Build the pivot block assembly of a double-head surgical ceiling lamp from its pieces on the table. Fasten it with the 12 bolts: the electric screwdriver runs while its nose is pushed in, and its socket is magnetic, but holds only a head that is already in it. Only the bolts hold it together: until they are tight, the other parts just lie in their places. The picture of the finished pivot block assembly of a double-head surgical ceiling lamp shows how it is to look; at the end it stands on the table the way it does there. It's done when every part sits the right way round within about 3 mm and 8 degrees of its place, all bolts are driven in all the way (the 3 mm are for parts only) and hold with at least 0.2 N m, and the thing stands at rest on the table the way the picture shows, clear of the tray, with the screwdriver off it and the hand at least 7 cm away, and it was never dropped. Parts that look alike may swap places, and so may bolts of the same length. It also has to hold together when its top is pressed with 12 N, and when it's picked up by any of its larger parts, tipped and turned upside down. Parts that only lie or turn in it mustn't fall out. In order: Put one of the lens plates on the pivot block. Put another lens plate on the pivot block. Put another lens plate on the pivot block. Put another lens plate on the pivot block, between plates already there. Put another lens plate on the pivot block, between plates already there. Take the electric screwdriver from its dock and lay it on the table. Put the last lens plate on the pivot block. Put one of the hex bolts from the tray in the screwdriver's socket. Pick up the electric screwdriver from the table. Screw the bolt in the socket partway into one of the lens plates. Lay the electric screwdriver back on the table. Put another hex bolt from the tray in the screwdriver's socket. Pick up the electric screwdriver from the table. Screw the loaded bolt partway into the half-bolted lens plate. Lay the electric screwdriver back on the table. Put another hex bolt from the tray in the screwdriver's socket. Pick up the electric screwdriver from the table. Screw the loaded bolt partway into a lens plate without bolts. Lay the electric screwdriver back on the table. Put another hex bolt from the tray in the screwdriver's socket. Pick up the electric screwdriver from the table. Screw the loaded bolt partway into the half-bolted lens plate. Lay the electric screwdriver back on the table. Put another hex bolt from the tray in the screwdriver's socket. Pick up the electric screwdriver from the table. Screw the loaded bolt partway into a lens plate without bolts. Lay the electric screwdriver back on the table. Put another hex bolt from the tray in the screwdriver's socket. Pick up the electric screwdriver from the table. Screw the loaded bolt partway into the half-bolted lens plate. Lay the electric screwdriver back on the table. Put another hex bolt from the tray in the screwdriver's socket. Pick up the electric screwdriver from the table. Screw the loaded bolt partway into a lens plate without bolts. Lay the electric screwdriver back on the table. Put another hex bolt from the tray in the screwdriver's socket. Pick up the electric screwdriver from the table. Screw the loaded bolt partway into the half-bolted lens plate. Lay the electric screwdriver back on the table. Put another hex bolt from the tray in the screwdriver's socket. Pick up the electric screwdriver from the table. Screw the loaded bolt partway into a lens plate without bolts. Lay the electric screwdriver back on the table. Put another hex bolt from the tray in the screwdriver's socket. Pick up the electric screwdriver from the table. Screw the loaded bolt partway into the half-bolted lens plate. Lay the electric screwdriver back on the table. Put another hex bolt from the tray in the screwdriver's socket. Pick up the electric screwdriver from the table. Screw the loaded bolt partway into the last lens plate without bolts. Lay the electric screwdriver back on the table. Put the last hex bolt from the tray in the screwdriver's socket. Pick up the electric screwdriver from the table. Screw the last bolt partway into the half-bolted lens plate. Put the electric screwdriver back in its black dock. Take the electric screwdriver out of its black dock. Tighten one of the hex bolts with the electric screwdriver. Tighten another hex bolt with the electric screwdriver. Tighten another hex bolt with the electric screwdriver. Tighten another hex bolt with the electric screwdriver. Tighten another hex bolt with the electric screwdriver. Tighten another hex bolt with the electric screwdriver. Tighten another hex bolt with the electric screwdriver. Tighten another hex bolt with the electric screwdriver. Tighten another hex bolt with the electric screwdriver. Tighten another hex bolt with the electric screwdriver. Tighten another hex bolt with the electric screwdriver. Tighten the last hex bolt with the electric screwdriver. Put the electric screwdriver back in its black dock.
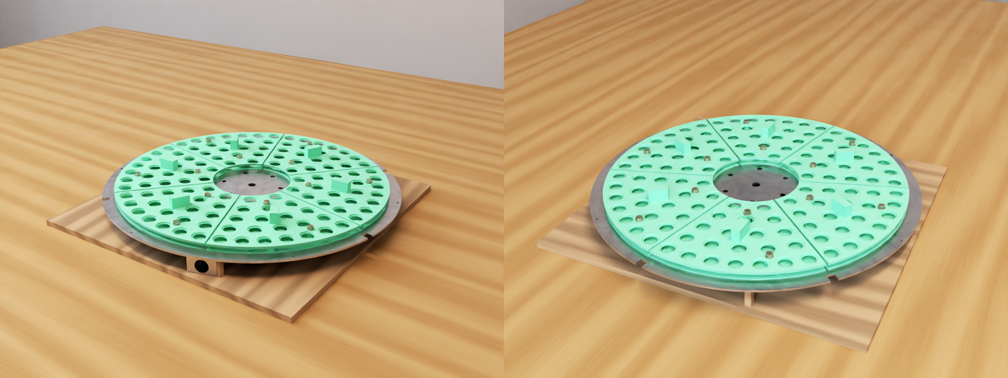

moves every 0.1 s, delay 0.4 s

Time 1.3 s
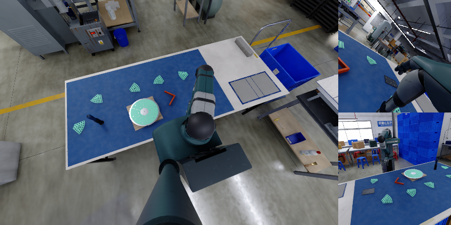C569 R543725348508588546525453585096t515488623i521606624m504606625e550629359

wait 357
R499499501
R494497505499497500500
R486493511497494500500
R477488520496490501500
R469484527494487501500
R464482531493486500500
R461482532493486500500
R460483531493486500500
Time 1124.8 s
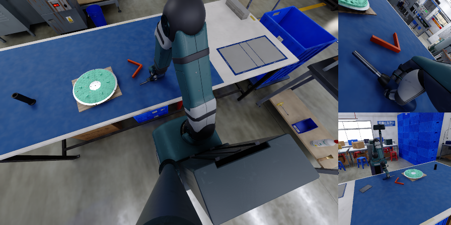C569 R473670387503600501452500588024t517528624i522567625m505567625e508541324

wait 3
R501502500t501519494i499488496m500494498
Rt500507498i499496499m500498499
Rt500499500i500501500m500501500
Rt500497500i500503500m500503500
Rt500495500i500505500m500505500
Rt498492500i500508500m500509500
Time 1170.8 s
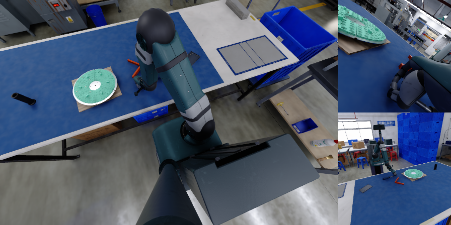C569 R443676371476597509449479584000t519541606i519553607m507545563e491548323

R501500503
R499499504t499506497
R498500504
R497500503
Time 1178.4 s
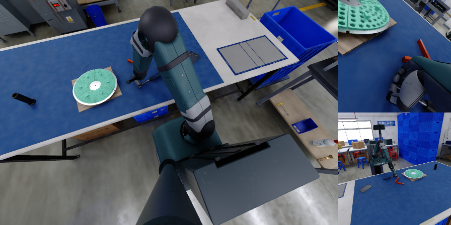C569 R443676372498597477455519587001t517535606i518559608m507543573e493547323

R495490498500499500500
R497486498
R498483499
R499487499
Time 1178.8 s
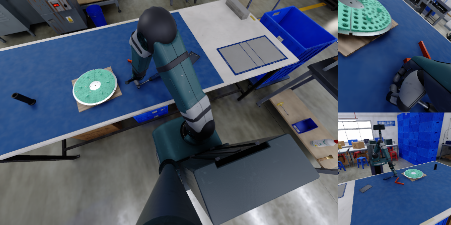C569 R442676371498597477454519587001t517535606i518559608m507543574e492547322

R499494500
hold
R500500500
hold
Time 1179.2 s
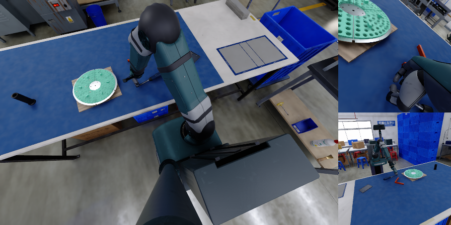C569 R441670371498597477453519586001t517535606i518559608m507543574e494544319

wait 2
Rt500499502i499502503m499500502
Rt500489512i498514514m499502516
Rt501474518i499531518m498520539
Rt498460515i500540512m497543547
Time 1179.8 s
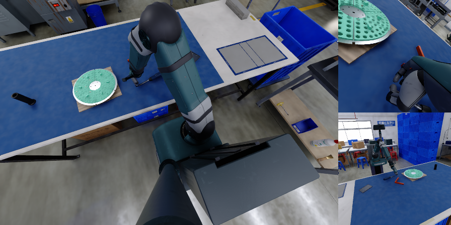C569 R440669371498597477453519586001t517535606i518559608m507543574e495543319

Rt498464507i501531503m498553535
Ri504515499m500541514
Rt499490498i504507499m501523501
Rm501513499
Rm500508500
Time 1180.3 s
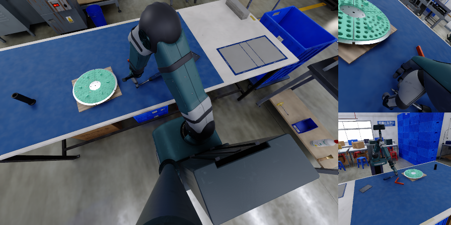C569 R440669371498597477453519586047t518511624i517588626m504559611e494543319

R500497500t500508501i500488501m500489500
R500490500t500511501i500485501m500488500
R504483502501500500500t500515501i500486501m500488500
R515479508503500500500t500512500i500489500m500488500
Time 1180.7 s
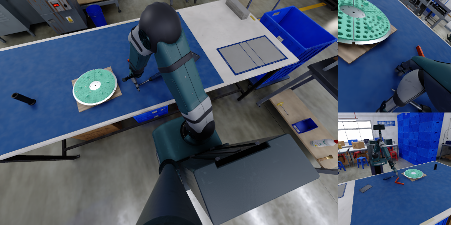C569 R440669371498597477453519586096t515489623i521605624m504602625e494543319

R526481513505500500500t500511500i500496500m500495500
R535488518507500500500t500505500i500497500m500495500
R539495520509500500500t500501500
R540499521509500499500t500508500i500494500m500496500
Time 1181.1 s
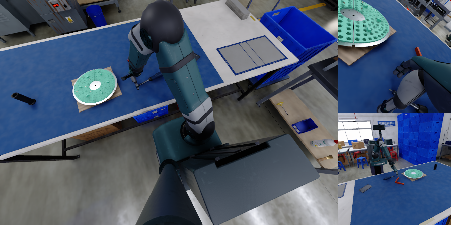C569 R441665371498597478453519586078t516499624i521591625m504593625e496541317

R538499519508500498500t501519498i500487499m500493499
R533499517507501498500t502530495i500480497m500489498
R527499514506501499500t499496500i500503500m500501500
R520500511504501499500t499486501m500504501
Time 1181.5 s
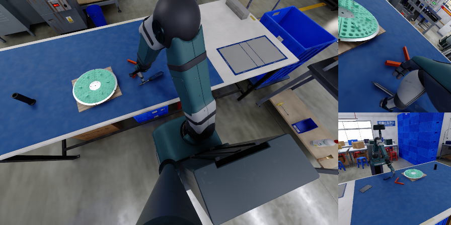C569 R454660378498599487453510588063t516508624i521586626m504586625e504537315

R513500508503500499500
hold
hold
hold
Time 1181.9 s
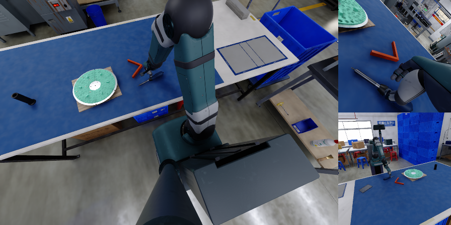C569 R467660385499600498454502589030t517529622i521571624m504578624e510536316

hold
hold
hold
hold
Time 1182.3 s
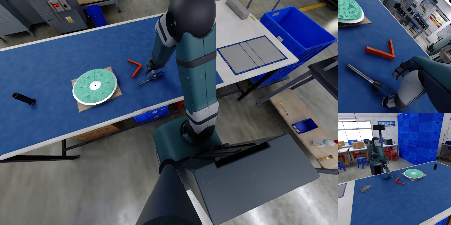C569 R470660387500600500454500589058t515510624i521583626m504583625e511536316

hold
R500504501500499499500
R500510501501498498500
R500515502501497498500
R500517502501497498500
R500516501501498498500
R501514500
R501512500
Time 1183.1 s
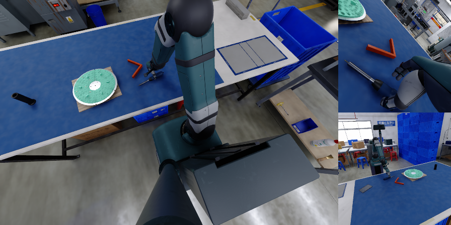C569 R471662387502600501452500588058t515510624i521583626m504583625e510537318

R500510500
R500506501
R500502500
hold
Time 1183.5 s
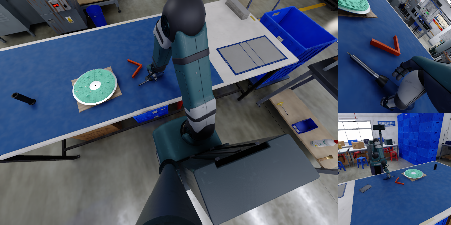C569 R471669388504600502450501587058t515510624i521583626m504583625e508540322

R500500500t500505500i500497500m500496500
Rt500507500i500495500m500495500
Rm500495500
Rt500505500i500495500m500495500
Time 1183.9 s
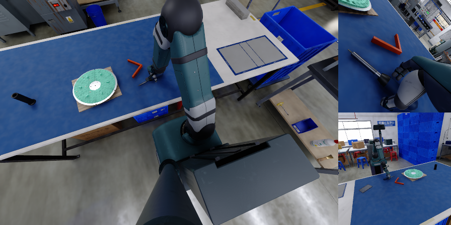C569 R471671388504600502450500587058t515510624i521583626m504583625e507542324

Rt500503500i500495500m500495500
Rt500505499m500498499
Rt501515497i500490498m500495498
Rt502524495i500484497m500492498
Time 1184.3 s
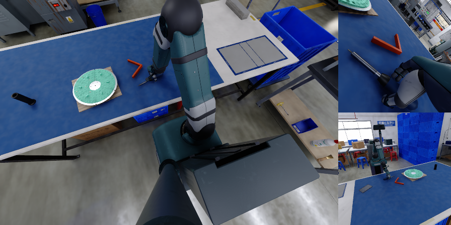C569 R471671388504600502450500587047t515516624i521579626m504579625e507542324

Rt501518496i500488497m500493499
Rt501516496i500488497m500494499
Rt502520493i499484495m500493498
hold
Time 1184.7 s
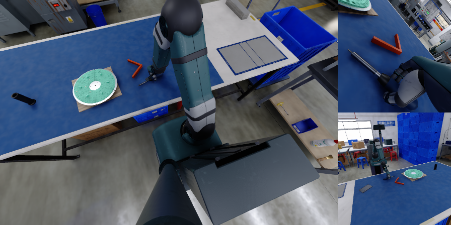C569 R471671388504600502450500587031t516526623i521571625m504573624e507542324

Rt502524492i499483495m500491498
hold
hold
Rt502525491
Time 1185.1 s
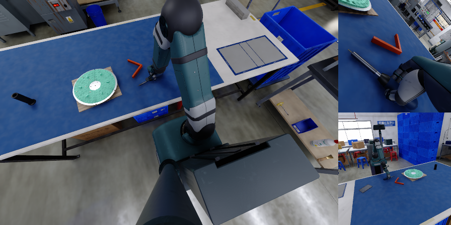C569 R471671388504600502450501587025t516529623i521568624m504569624e507542324

R500501500500500500500t502526491
hold
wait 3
R500498500
R499490500
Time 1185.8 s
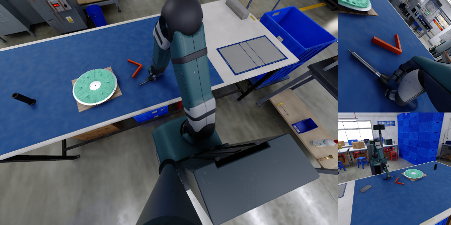C569 R471671388504600502450500587024t516528623i520567624m504568624e507542324

R499480500501499500500m500493498
R497470500501498500500
R493467499502497499500
R484469499504493499500
R476472498506489498500
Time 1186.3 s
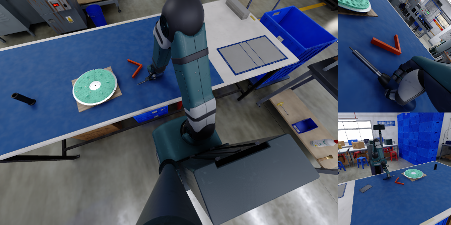C569 R471669387504600502450501586024t516529623i520568624m504568624e507541323

R468475496508486498500
R463478494509484498500
R461481493511483497500
R461482492512482497500
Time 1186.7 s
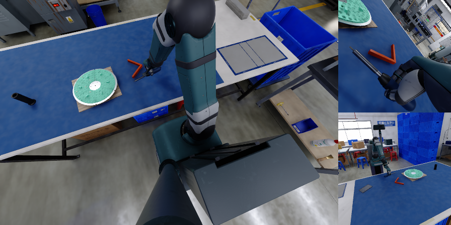C569 R466656388505600506443497582024t516529624i520568624m504568624e510535315

R463482489512482497500
R465482487513483498500
R465484487514483498500
R465486487515483498500
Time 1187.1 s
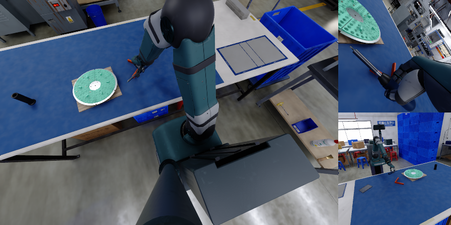C569 R451647386505597522425490565024t516529624i520568624m504568624e508534310

R465487486516483498500
R466488485517483498500
R467488484517484498500
R468489483517484499500t501525491
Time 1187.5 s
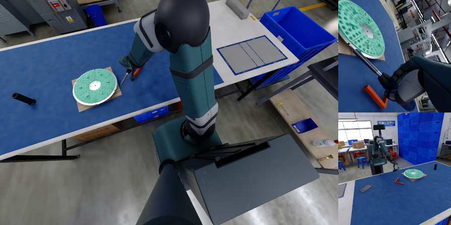C569 R436640383501591541411483541024t516529624i520568624m504568624e505533306

R468490481517485499500
R468491481517485499500i500484496
R468490480517486499500
R469491479518487500500t501525490
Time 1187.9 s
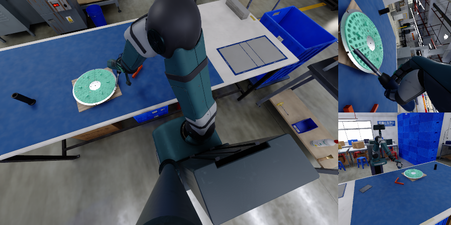C569 R422635378492579561403479514024t516529624i520568624m504568624e502534304

R469493478518487500500
R469494478518488500500
R469494477517489501500i500483495
R469494476516489501500t500524491m501492497
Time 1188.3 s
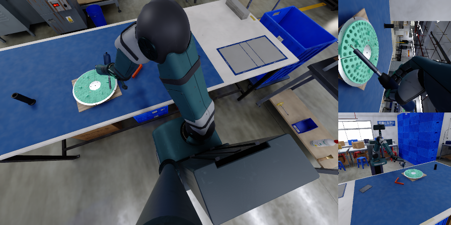C569 R408630371479562576403481488024t516529623i520568625m504568625e497535302

R468495475516490501500
R468495474515490502500
R468495472514491502500
R469494470513491502500
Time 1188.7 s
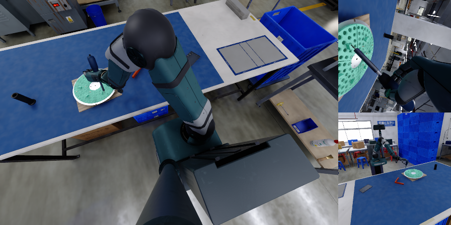C569 R395627363465541584406486467024t516529623i521568625m504569625e490538301

R469494470513492503500
R470497472512493503500
R475503476509494502500t501524491
R482508481507496501500
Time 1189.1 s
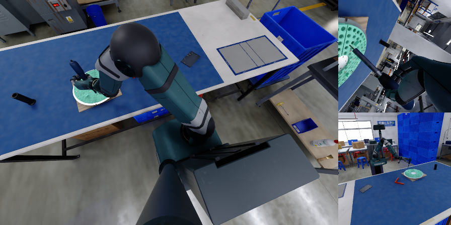C569 R381624352452522585412494453024t516529623i521568625m505569625e483542300

R489514487505497501500
R494518493
R497517497501499501500
R499513498
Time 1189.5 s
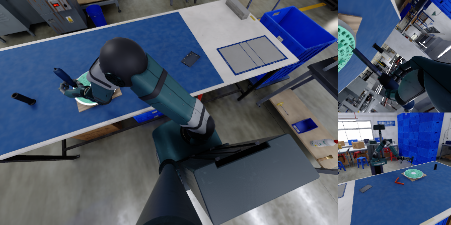C569 R369624342444507582417499444024t515529623i521568625m505569625e476547297

hold
hold
Rt502524491
Rm500491497
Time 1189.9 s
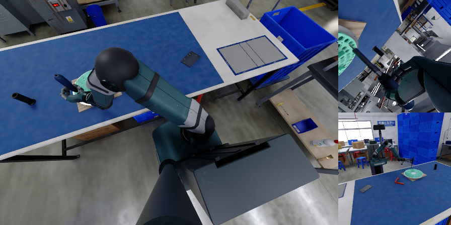C569 R366631340442504581418500442024t515529623i521568625m505569625e470552298

hold
hold
hold
hold
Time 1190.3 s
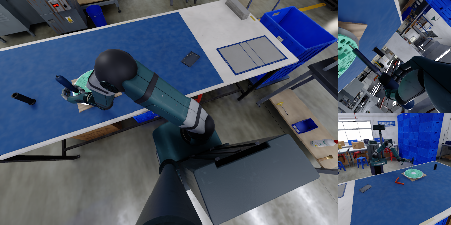C569 R366632339442504581419500442024t516529623i521568625m505569625e469554298

hold
hold
hold
hold
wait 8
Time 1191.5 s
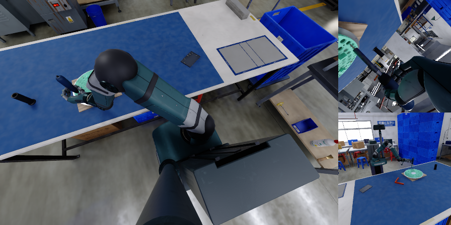C569 R366632339442504581419500442024t516529623i521568625m505569625e469554298

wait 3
R501500500501500501500
R501500500502500501500
R501501500502500501500
R500500500502500501500
R500500499503500502500
R500500499503500502500
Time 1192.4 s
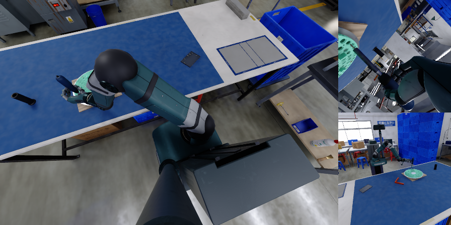C569 R366632339442503581419500442024t516529623i521568625m505569625e469554298

R501501500502500501500
R501501500502500501500
R501501500502500502500
R500501499503500502500
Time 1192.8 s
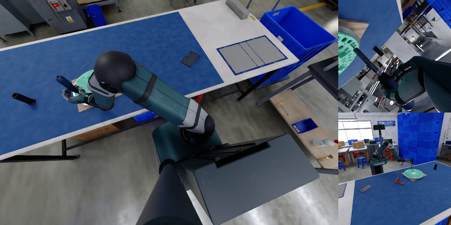C569 R366632339442499581419501442024t516529623i521568625m505569625e468555298

R500500499503500502500
R500500499
R500500499502500501500
R501501500503500501500
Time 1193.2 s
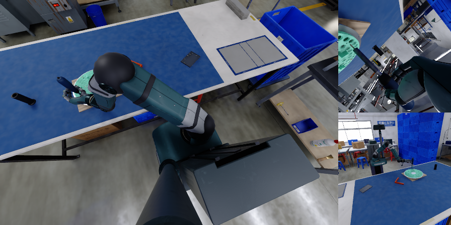C569 R366633339442496581419501442024t516529623i521568625m505569625e466557298

R501503500502500501500
R500504500
hold
hold
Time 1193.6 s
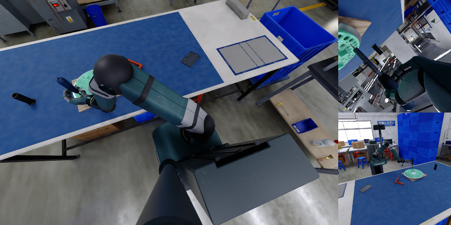C569 R366633339442492581419501442024t516529623i521568625m505569625e465558298

hold
hold
hold
hold
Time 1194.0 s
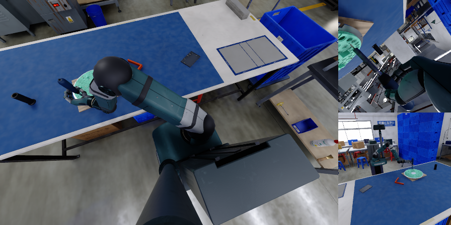C569 R366634339442490581419502442024t516529623i521568625m505569625e464560299

hold
hold
Rt502524491
hold
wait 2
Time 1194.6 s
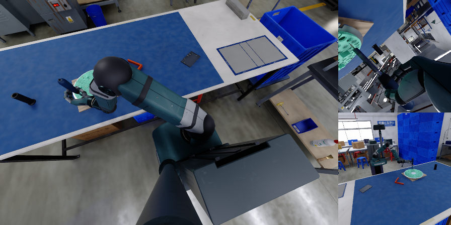C569 R366635339442490581419502442024t516529623i521568625m505569625e464560299

hold
hold
hold
Rt501524491
